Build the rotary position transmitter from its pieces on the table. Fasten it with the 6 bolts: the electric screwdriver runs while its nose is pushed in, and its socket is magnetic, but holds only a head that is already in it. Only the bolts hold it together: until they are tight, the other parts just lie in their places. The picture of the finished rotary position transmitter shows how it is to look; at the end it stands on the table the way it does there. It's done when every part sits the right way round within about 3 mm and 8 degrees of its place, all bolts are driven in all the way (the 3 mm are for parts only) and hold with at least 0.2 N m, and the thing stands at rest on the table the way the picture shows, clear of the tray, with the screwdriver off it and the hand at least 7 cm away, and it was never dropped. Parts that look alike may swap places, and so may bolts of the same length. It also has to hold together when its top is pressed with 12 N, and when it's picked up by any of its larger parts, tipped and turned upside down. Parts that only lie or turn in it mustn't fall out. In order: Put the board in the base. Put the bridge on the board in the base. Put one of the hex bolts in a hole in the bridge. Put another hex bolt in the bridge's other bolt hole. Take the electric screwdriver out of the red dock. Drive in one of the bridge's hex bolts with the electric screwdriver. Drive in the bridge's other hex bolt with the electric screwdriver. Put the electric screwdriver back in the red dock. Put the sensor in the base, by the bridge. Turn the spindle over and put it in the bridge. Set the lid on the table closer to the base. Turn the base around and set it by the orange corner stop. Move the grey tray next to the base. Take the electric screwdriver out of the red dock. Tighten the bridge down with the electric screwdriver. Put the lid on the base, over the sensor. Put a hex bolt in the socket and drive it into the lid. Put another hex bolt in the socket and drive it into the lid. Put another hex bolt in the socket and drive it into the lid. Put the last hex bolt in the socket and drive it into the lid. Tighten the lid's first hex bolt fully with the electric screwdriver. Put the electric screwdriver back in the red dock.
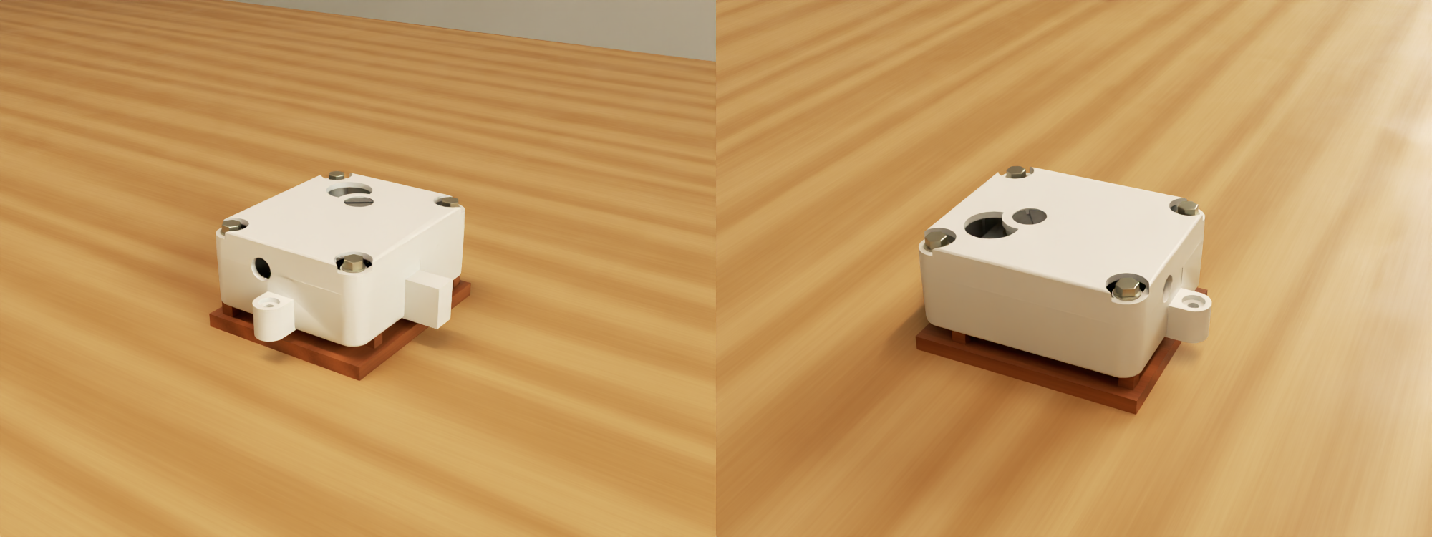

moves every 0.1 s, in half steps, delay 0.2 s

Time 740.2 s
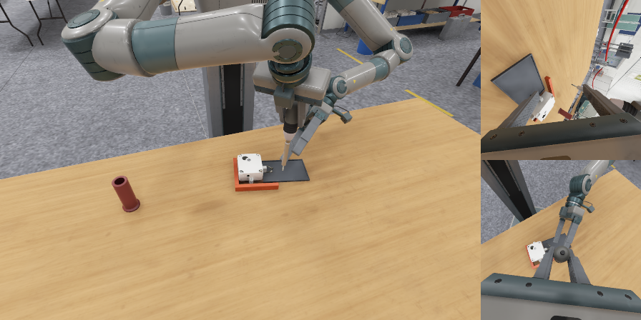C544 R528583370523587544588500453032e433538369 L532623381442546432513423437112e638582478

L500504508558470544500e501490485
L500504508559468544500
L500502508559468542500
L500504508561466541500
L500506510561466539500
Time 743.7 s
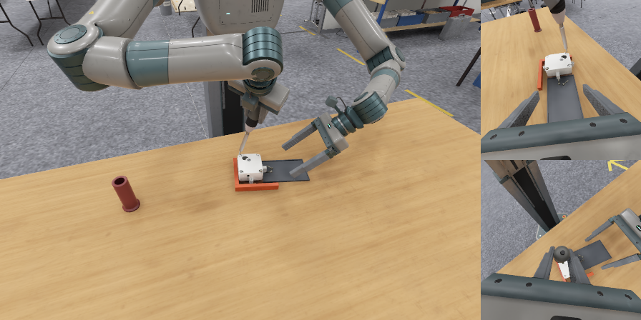C544 R507595394503583555585527455032e422545373 L534633389427568497495500600112e627586464

hold
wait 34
L497506503
L490520502501500498500
L486532503
L484538504
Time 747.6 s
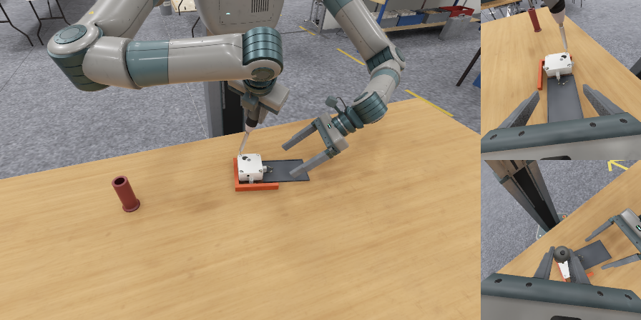C544 R507595394503583555585527455032e422545373 L534634389427568496495500600112e627586464

L488536503500500498500
L492532502
L498522500
hold
hold
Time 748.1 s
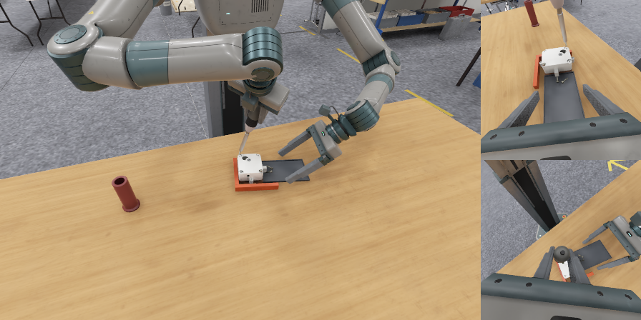C544 R507595394503583555585527455032e422545373 L532641389428569497496500600112e624589464

hold
L499500502500500500460
L499498502500500500460
L499498502500500500460
L499498502500500500490
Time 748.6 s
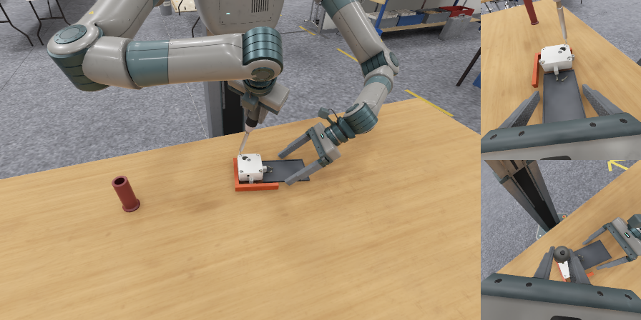C544 R507595394503583555585527455032e422545373 L532643389428570497496500600095e624590464

L499498502500500500490
L499498502500500500490
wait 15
L494498501
L488498503
L482498502
L478498501
L478498501
hold
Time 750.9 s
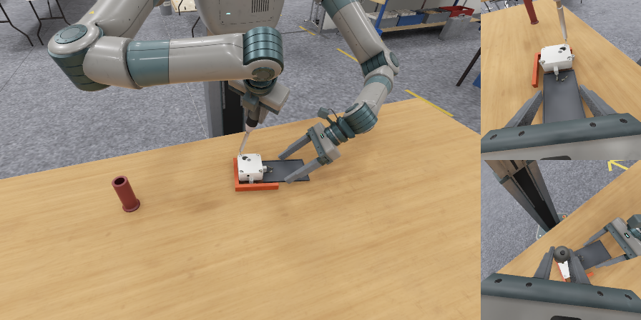C544 R507595395503583555585527455032e422545373 L532643389429570497496500600096e624590464

L478498501
hold
L476498502
hold
hold
hold
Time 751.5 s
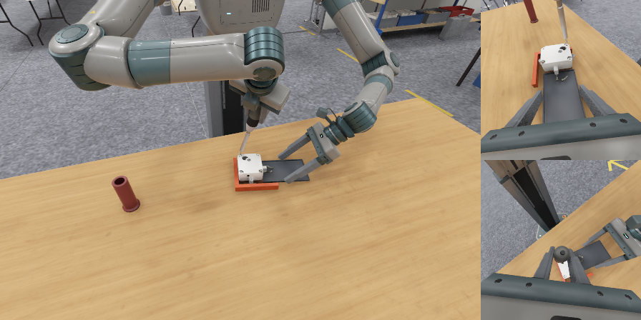C544 R508595395503583555585527455032e422545373 L532643389430571497495500600096e623590464

hold
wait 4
Le471530507
hold
hold
hold
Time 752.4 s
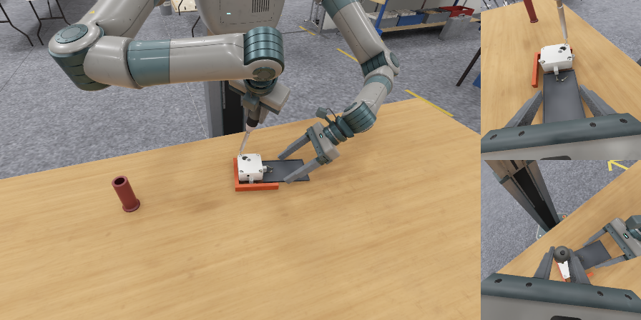C544 R508595395503583555585527455032e422545373 L532643389430571497495500600096e623590464

hold
hold
hold
hold
hold
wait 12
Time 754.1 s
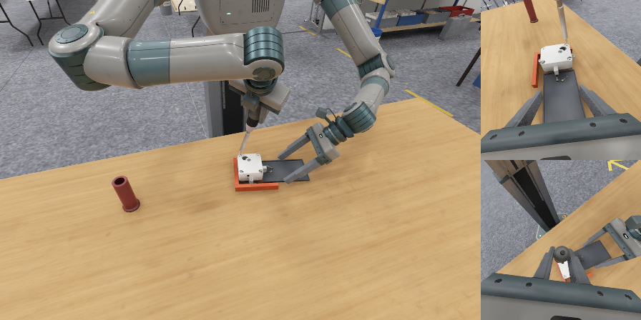C544 R508595395503583555585527455032e422545373 L531643389430571497495500600096e621593465

hold
hold
hold
hold
hold
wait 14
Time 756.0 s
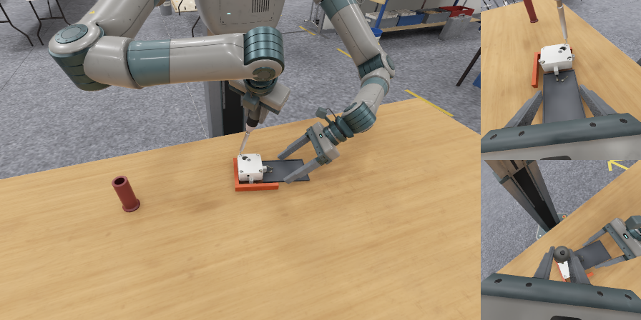C544 R508595395503583555585527455032e422545373 L531643389430571497495500600096e621593465

R496500501
R494504501500498500500
R492506502
R492506502
R494504501
R496504501
R496502501
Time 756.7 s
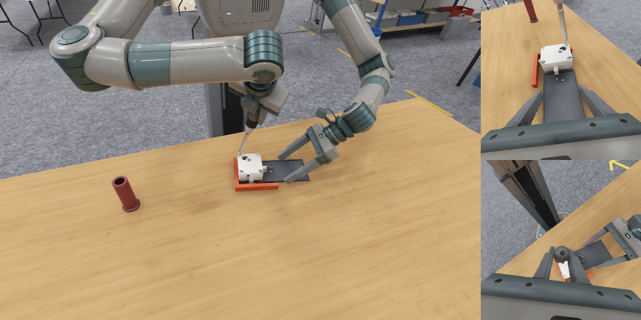C544 R507597395502583555585527455032e422546373 L531643389430571497495500600096e621593465

R496502501
R498502499
R500502498
R501502498498500500500
hold
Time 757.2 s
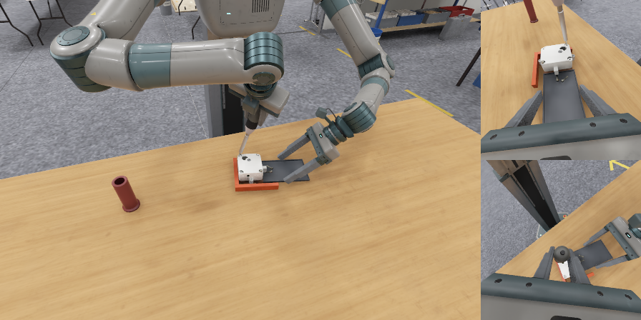C544 R507597395502583556585528456032e422546373 L531643389430571497495500600096e621593465

R500496500 L476498502
R500496498
R496496501497500497500
R489494505496500491500
R479492509492500485500
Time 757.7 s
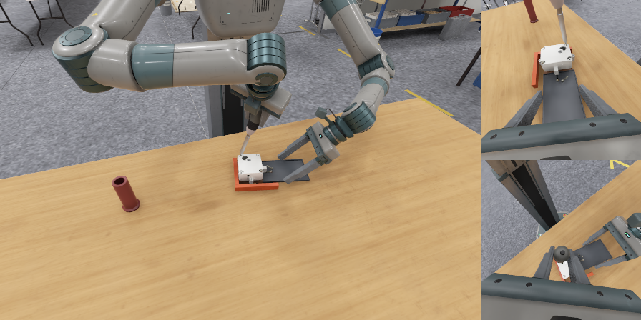C544 R508598394502583555585528455032e423546373 L531643389430571497495500600096e621593465

R474492512489500480500
R471492515489500478500
R468494514489500478500
R468496514491500479500
R468498514492500481500
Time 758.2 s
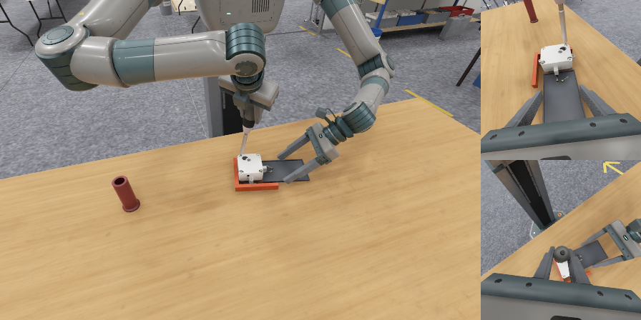C544 R504597396511586550587515454032e414546375 L531643389430571497495500600096e621593465

R472498513492500483500
R476498512493500487500
R479500509496500491500
R487500505
hold
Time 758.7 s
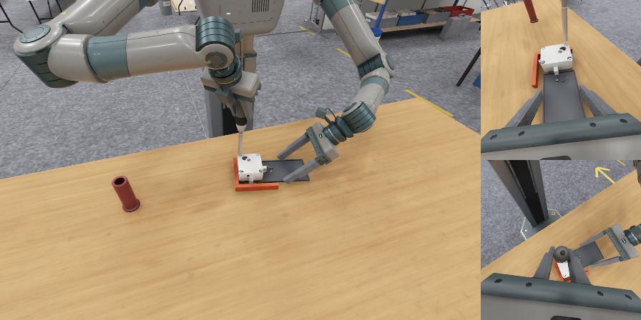C544 R499597399522587544588501453032e401547380 L531643389430571497495500600096e621593465

R495498503
hold
hold
hold
hold
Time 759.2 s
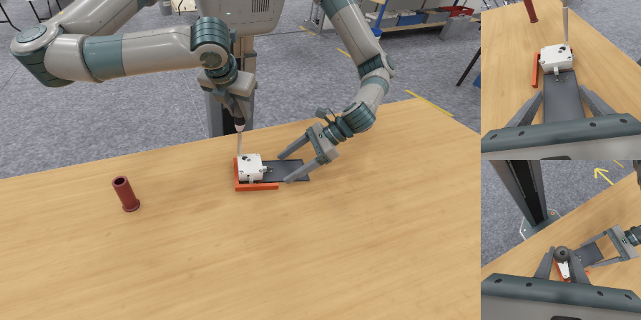C544 R498597399523587544588500453032e398547382 L531643389430571497495500600096e621593465

hold
hold
hold
R496502501
R496508501
R496512501
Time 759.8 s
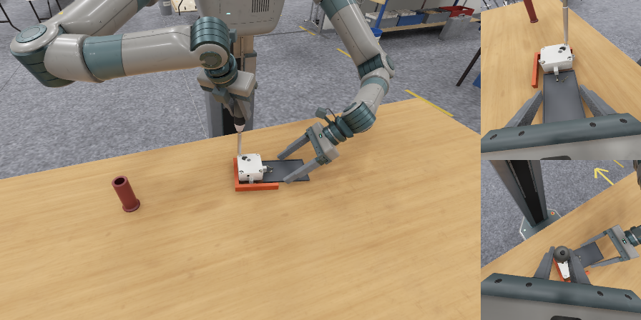C544 R498597399523587544588500453032e398547382 L531643389430571497495500600096e621593465

R496514501
R496514501
R496514501
R496516501
hold
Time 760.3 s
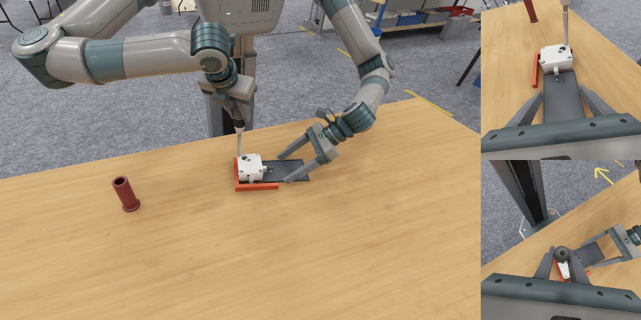C544 R498599399523587544588500453032e398549382 L531643389430571497495500600096e621593465

L476498502
R496506501500498500500
hold
R496510499
hold
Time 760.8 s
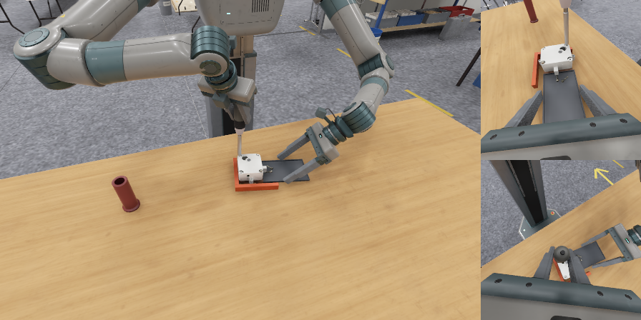C544 R498600399524586545588500453032e398549382 L531643389430571497495500600096e621593465

hold
hold
R496510501
hold
hold
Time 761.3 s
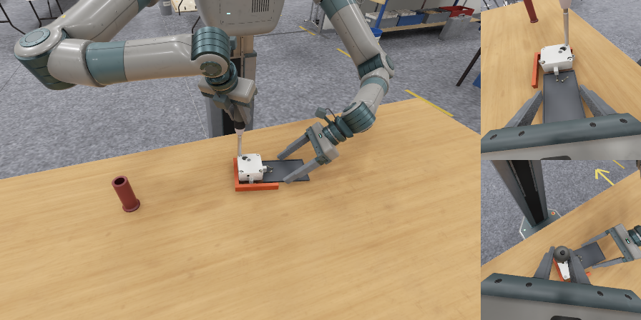C544 R498601399523586545589500454032e398549382 L531643389430571497495500600096e621593465

hold
R496510499
hold
hold
R494510501
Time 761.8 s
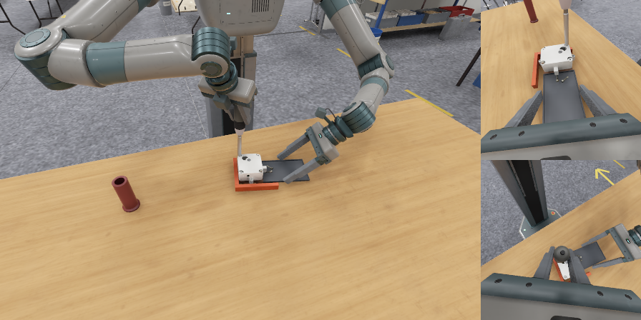C544 R498601399523586545589500454032e398550382 L531643389430571497495500600096e621593465

hold
R494510501
hold
R496510499
hold
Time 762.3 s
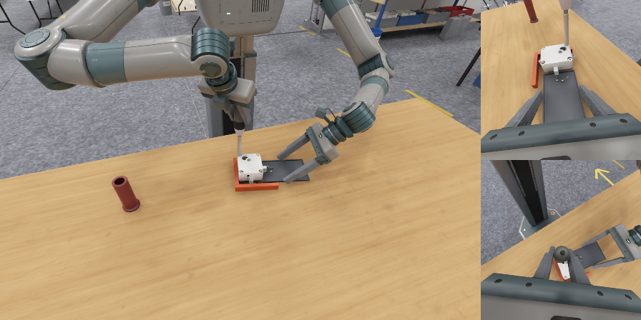C544 R498601399523586545589500454032e398550382 L531643389430571497495500600096e621593465

R496512501
hold
R496510501
hold
hold
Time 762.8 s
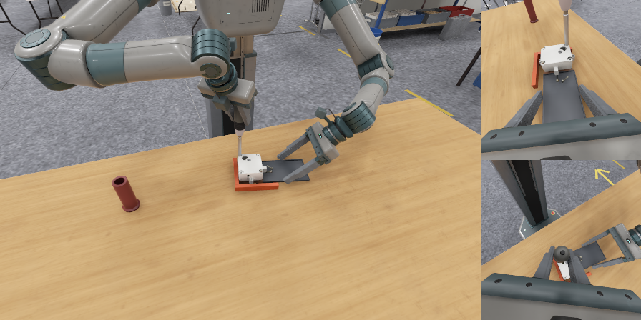C544 R498601399523586545589500454032e398550382 L531643389430571497495500600096e621593465

R496510501
hold
R496510501
hold
R496510499
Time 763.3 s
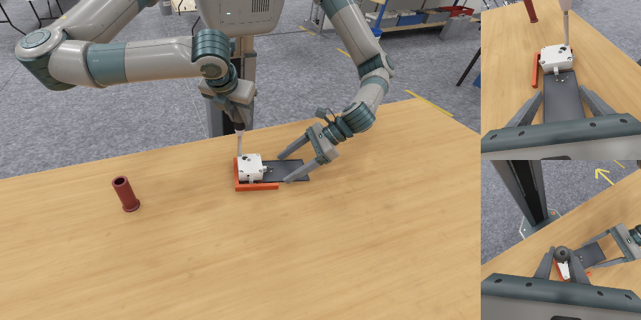C544 R498602399523586545589500454032e398550382 L531643389430571497495500600096e621593465

hold
R496510501
R496510501
hold
R496510501
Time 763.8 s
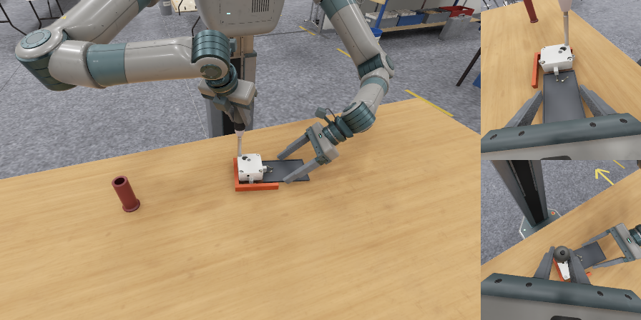C544 R498602399523586545589500454032e398550382 L531643389430571497495500600096e621593465

hold
R496512501
hold
hold
hold
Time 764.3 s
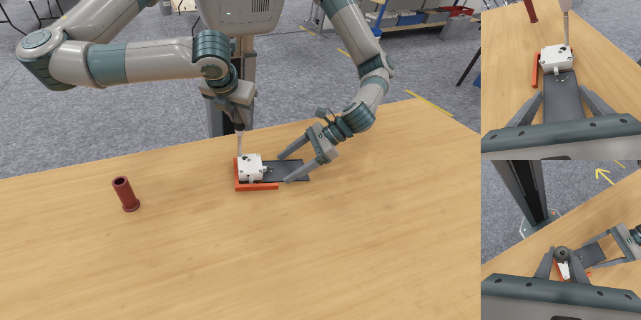C544 R498602399523586545589500454032e398550382 L531643389430571497495500600096e621593465

R496510501
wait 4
Re511568522
hold
hold
R494502499
R494490499
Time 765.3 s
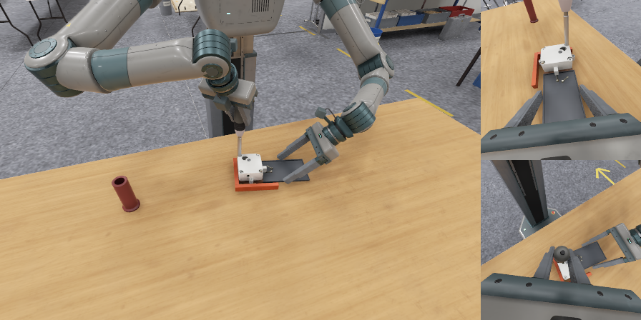C544 R498602399523586545589500454032e400556384 L531643389430571497495500600096e621593465

R494482501
R496482501
R496482501
R496478499498500500500
hold
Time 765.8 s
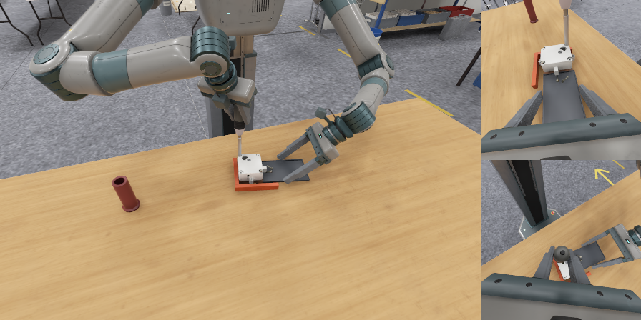C544 R498600399524586545589500454032e399557385 L531643389430571497495500600096e621593465

R496490501
hold
hold
hold
hold
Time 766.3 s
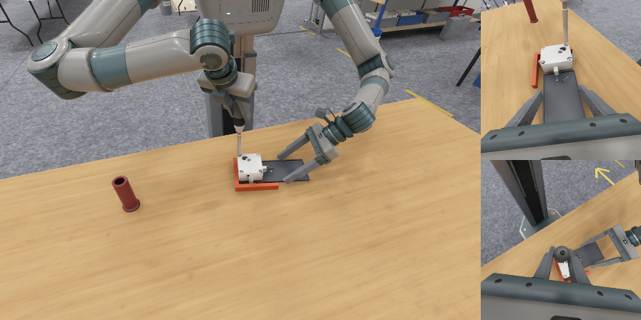C544 R498598399523587544589500454032e400556384 L531643389430571497495500600096e621593465

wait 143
L497498503
L521498503
L544498504
L561498504
L566498503
L560498502499500496514
L543496500
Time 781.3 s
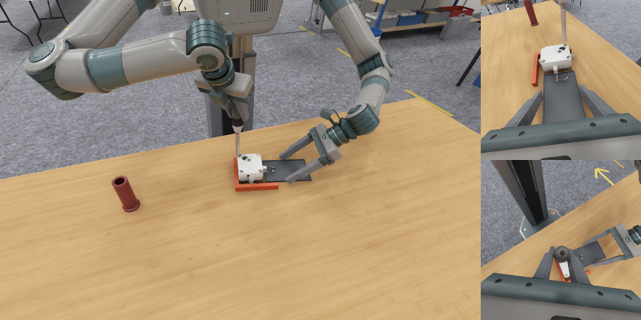C544 R497598399524587544589499454032e399556384 L533643389427568497496500600096e622593467

L521496501
hold
hold
hold
L500496502
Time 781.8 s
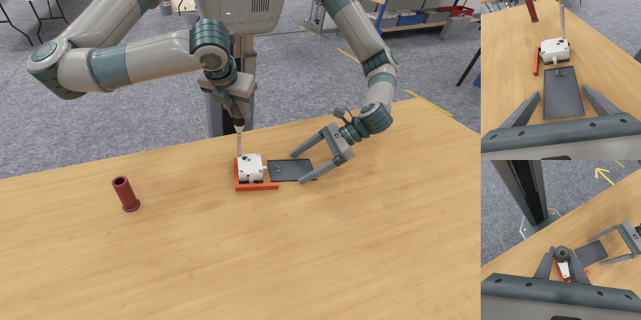C544 R498598399523587544589500454032e400556384 L542643390428569497496500600110e626591469

L500482502
L501462504
L497452503486514495500
L490454502471532490500
L486466501458548485500
